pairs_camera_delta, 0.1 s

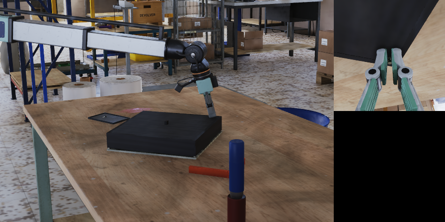R 162 6 2002, 27 93 25, 1 -26 97, 6. Base. Camera 583, -2 -97 -25

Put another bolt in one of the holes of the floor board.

position x=+0 y=+0 z=+0 grip=+14
